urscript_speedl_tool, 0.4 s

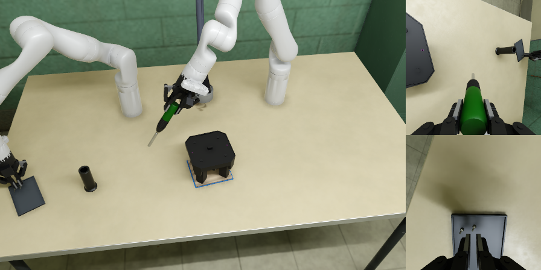R -689 1073 774, 4 100 -6, 83 -1 56, 9. L -109 848 927, -49 87 -6, -86 -50 -10, 31. Camera 1121, 0 73 68, 100 1 0

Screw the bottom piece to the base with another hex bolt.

speedl(in_tool([0.000, 0.000, 0.010, 0.00, 0.00, 0.00]), a=5) # right
rq_move(227) # right
speedl(in_tool([0.000, 0.000, 0.000, 0.00, 0.00, 0.00]), a=5) # left
rq_move(255) # left
